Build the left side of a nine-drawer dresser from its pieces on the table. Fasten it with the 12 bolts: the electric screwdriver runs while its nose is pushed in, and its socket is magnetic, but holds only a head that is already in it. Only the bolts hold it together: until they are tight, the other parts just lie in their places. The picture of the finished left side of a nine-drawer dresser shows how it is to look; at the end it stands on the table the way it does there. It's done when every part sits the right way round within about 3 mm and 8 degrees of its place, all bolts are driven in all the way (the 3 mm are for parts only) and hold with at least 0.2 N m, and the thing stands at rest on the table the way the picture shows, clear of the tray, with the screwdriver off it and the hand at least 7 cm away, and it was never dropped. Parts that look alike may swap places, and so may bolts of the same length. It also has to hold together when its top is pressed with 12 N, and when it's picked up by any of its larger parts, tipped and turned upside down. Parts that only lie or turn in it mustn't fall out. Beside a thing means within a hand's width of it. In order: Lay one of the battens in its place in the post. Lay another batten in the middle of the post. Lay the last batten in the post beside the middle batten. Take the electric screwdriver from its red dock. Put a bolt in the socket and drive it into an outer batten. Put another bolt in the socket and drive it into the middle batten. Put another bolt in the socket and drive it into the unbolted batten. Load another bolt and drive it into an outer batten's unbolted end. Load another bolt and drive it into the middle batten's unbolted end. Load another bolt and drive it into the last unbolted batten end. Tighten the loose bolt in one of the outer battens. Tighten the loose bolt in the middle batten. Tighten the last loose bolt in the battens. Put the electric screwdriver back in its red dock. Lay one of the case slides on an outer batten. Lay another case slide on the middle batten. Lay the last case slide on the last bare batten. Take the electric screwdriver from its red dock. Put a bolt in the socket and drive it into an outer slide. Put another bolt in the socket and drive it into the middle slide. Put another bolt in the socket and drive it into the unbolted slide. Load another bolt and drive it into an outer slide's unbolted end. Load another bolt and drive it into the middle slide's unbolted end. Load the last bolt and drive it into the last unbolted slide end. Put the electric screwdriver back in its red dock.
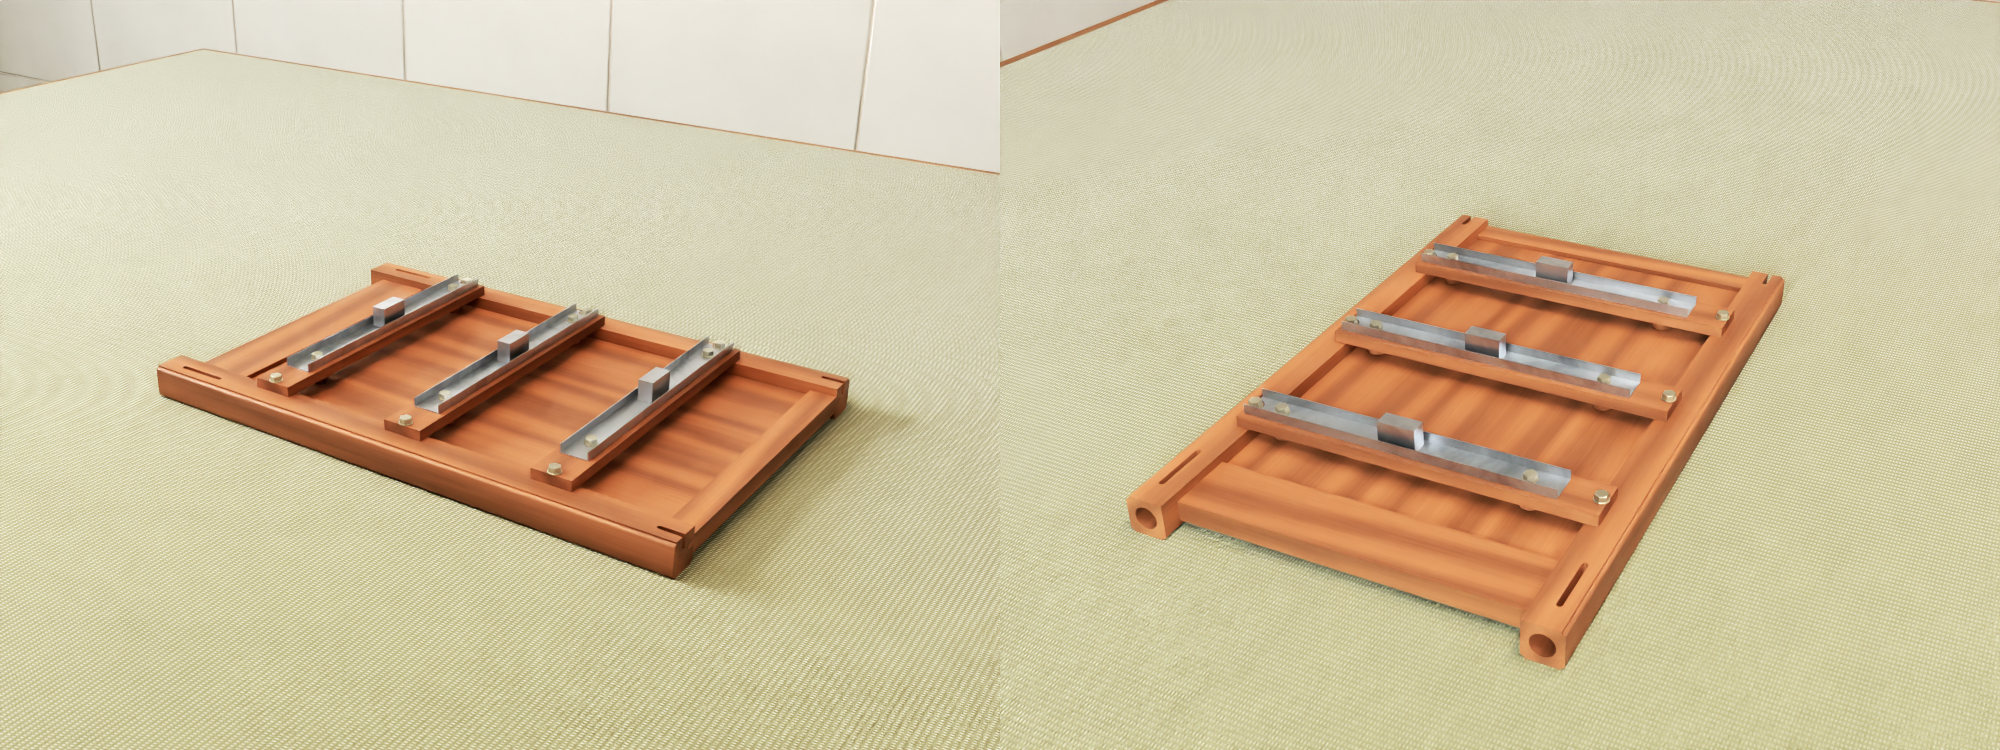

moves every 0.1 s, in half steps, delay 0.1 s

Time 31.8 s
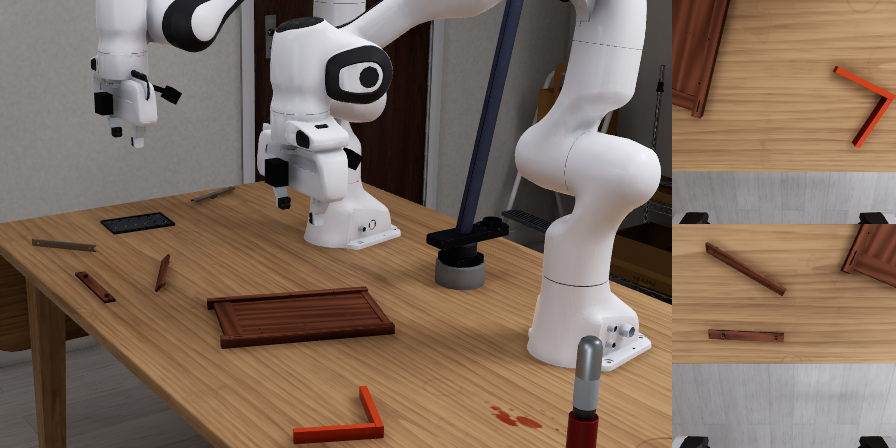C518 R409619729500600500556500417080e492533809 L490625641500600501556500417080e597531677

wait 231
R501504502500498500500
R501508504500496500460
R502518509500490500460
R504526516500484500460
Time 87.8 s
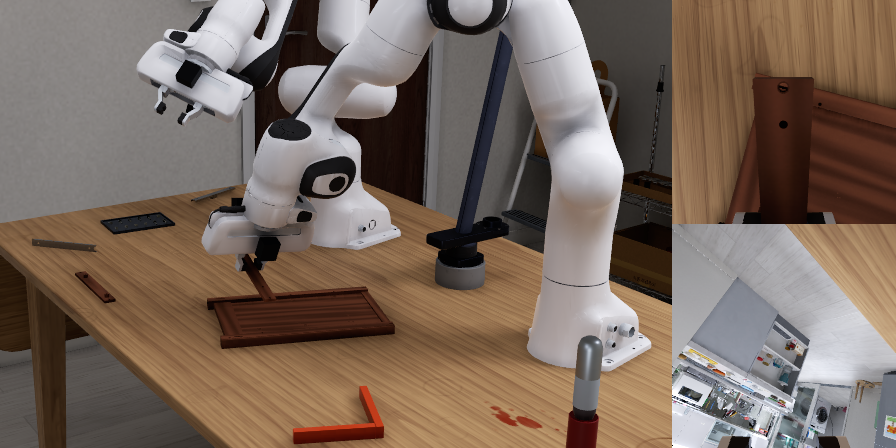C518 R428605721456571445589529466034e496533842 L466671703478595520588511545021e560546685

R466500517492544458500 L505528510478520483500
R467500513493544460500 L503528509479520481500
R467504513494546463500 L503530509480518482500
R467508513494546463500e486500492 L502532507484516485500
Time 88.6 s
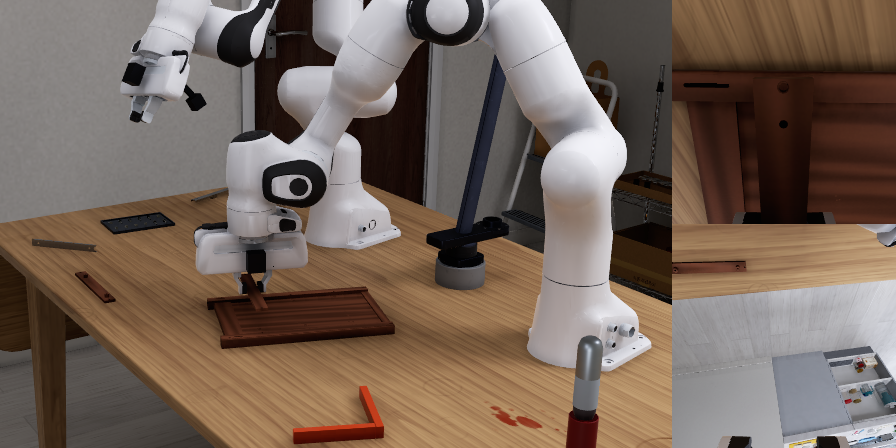C518 R413611727470588464546480414034e491533837 L467684705500600500597499524021e553554695

R467558513500550471500
R465568512502552471500 L498502499500500500500
R465576512504554472500
R464580514504554474500
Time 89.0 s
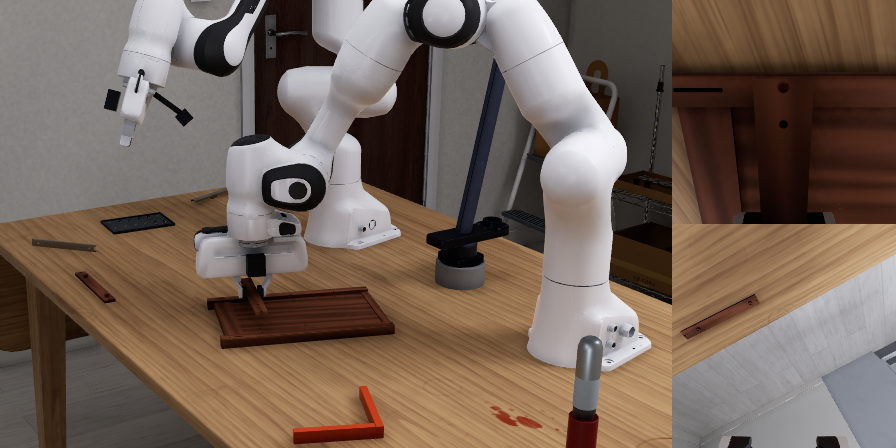C518 R406625730479595475504475403034e490532821 L467685705500600500597500524021e552555695

R467584513505554476500
R464588514506556479500
R464592514508556481500
R466596517508554481500e495548375
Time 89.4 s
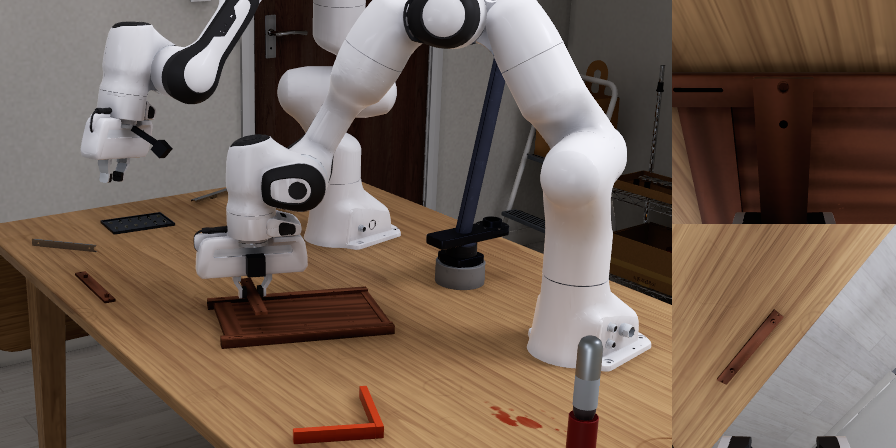C518 R398644733487598486460482410034e490537796 L467685705500600500597500524021e552555695

R470600518510554482500
R473598515511552484500
R475588513510546488500
R478572512507538490500
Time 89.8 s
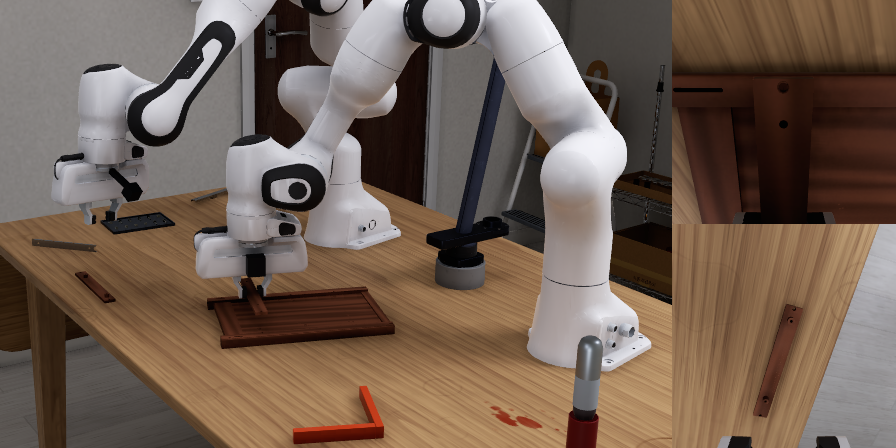C518 R392664736496600496427495432034e486550774 L467685705500600500597500524021e552555695

R483552509506528493500
R488532505504518495500
R494516500501510498500
R496504501500504500500
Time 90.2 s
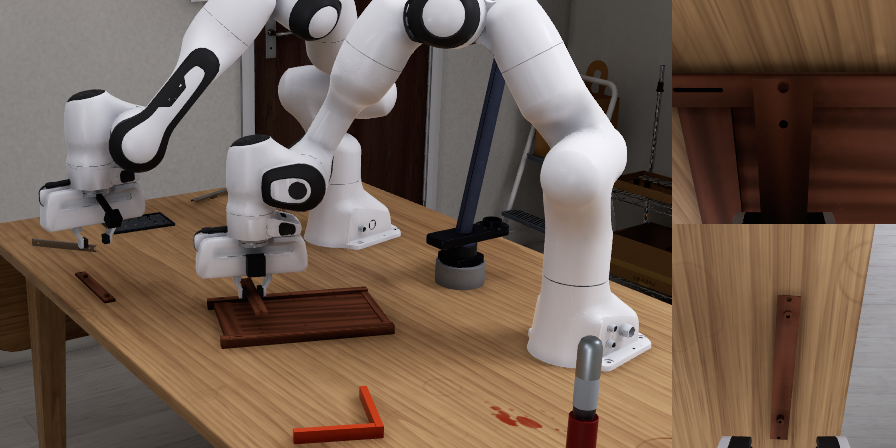C518 R389672737500600500417500444034e482556768 L467685705500600500597500524021e552555695

hold
hold
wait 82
R499504504 L500502500
R496510507 L501504496
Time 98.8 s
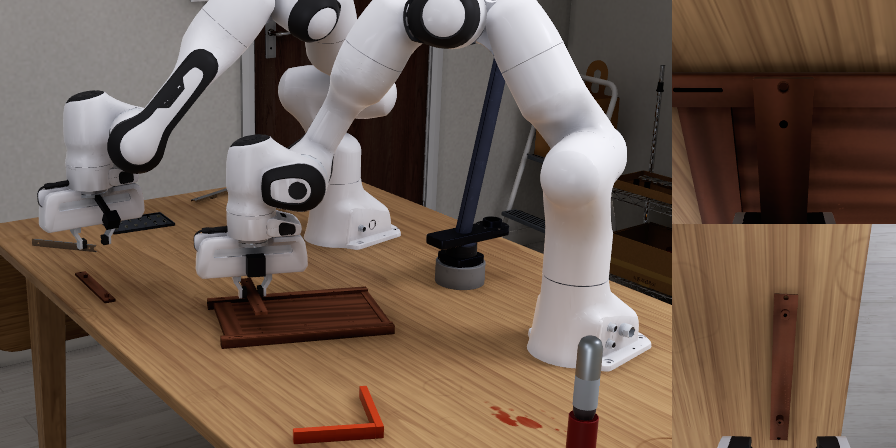C518 R389673738500600500417500444034e482556768 L467685705500600500597500524021e552555695

R491524516500502500500 L502510492
R485538523500504500500 L502516488
R481554530500504500500 L502520486502500501500
R480564534500504500500 L502522488
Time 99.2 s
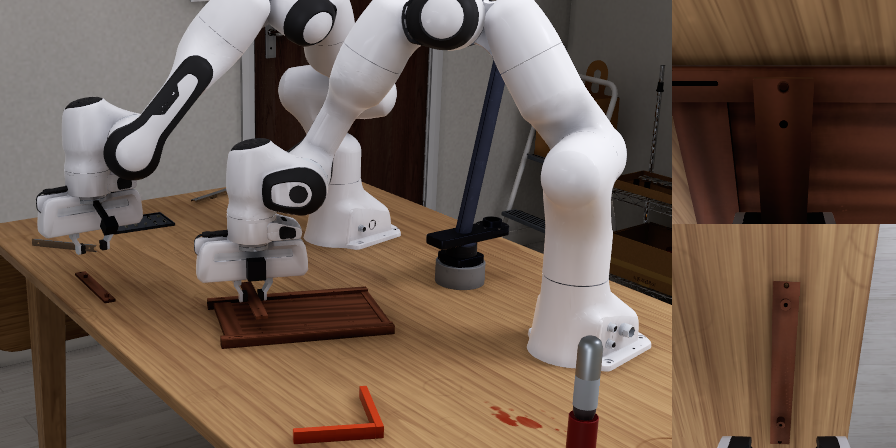C518 R387679741500600500416500445034e478560766 L468687704500600500597500524021e551556694

R482564532500504500500 L501520490
R485556529500504500500 L499514496499502502500
R490544520 L501508498
R493530508499502502500 L502506501500500500500
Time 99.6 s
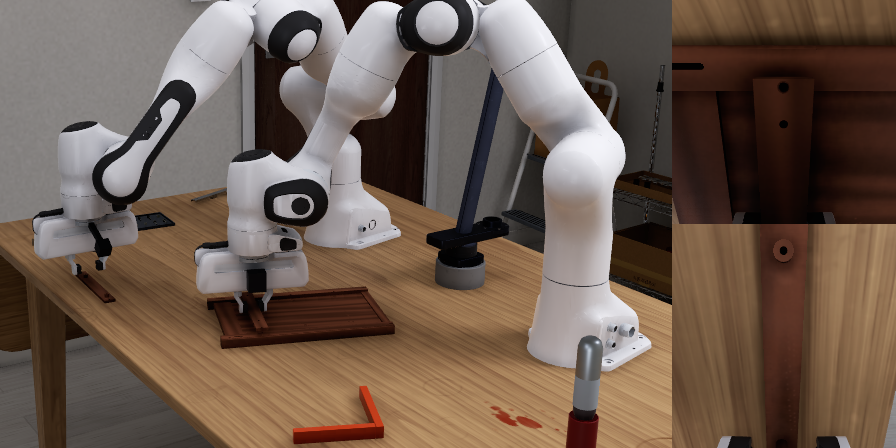C518 R383692748501600500415501448034e471567764 L468691702499600501597500523021e549558694

R498518501 L500504500
R499508502
hold
hold
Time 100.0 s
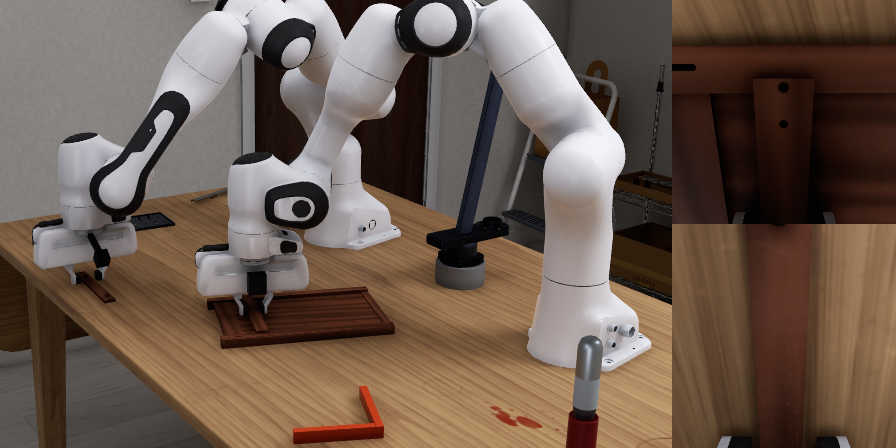C518 R382695749500600500414500448034e470569764 L468692702500600501597500523021e549558694

R501500498500500500466
hold
hold
hold
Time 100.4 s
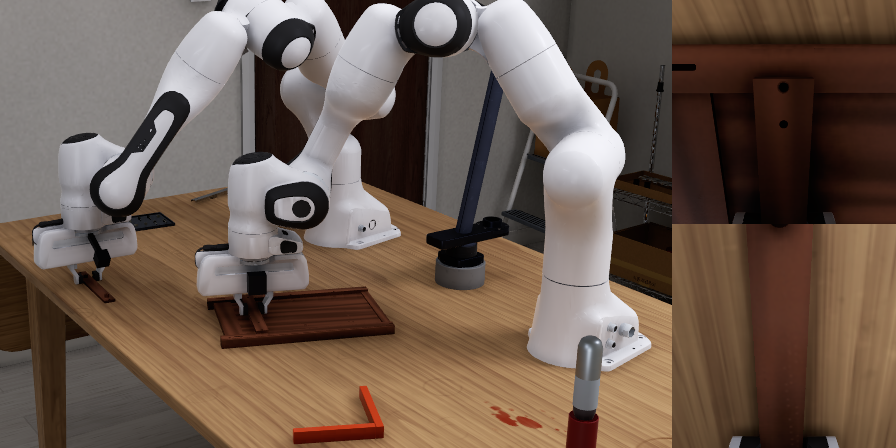C518 R383695748500600500414500448021e470569764 L468692702499600501597500523021e549558694

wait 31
L500500500500500500515
R501498502 L500500500500500500509
R501492502
R502480501 L500498500
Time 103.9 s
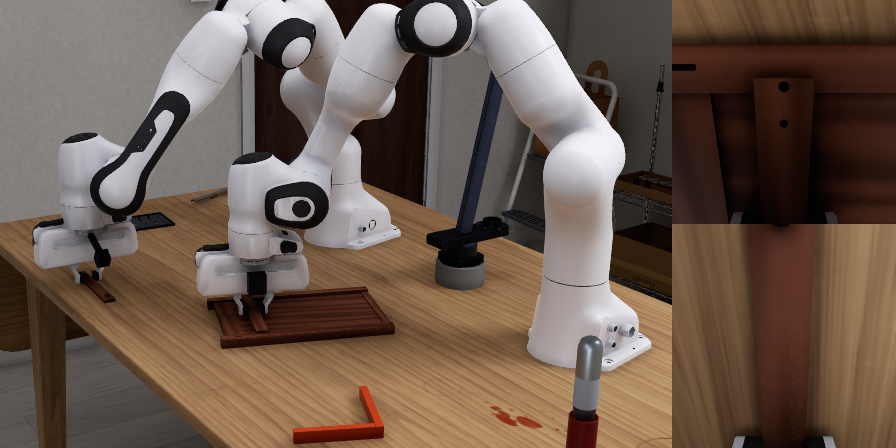C518 R383695749500600500414500448020e471568764 L468692702499600501597500523030e549558694

R503468497499500498500e515482505 L500494500
R509458490495504494500 L498482499
R519450485492508491500 L500470500
R534444479487510488500 L502452499503504503500
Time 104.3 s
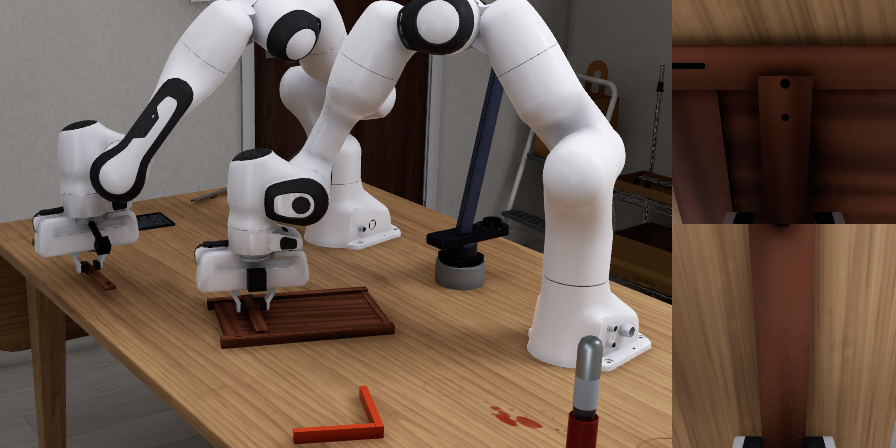C518 R385686747503600497413501451020e474563766 L468688702499600501597500523030e551556694

R546446472482514484500 L504436495505508506505
R553456464479516479500 L503418489508512507500
R557466456478518477500 L503408489510516509500
R559474457476520474500 L503402484514522515500
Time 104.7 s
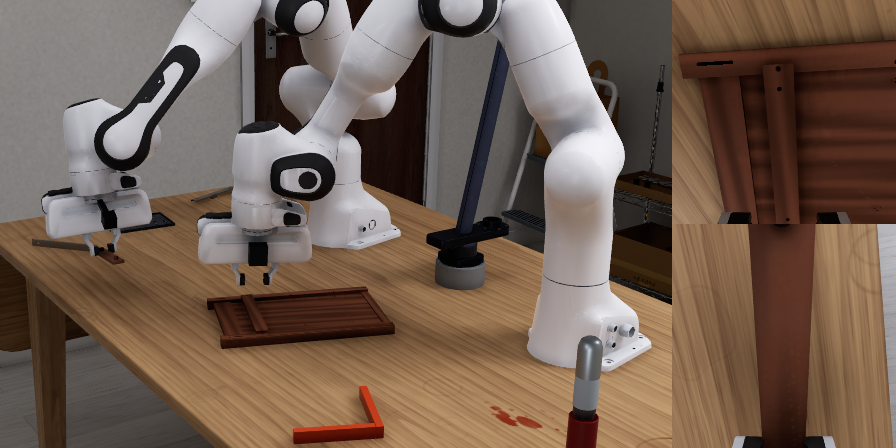C518 R396677740515597481408507461020e477553774 L468671700494600507599505515035e560546688

R560476460476520474500 L505404483516526517500
R561480462477518472500 L505406476517530520500
R561482462477516472500 L505410476520534523500
R563484463478518470500 L504422474521536529500
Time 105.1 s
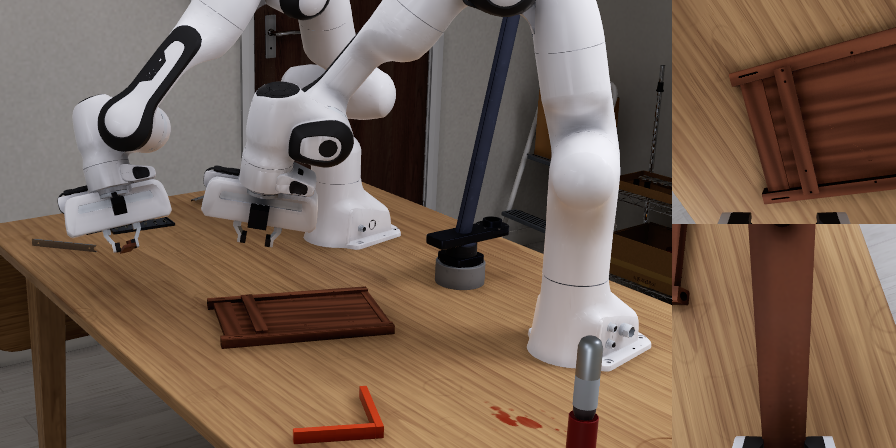C518 R409672731529588463406519472020e478549780 L470651696482596522598520494035e574537679

R561482462479518471500 L506438475519536533500
R557480463481516471500 L506458475517534532500
R553476464481514471500 L506472473517534534500
R554474466482512470500 L508486473516534538500
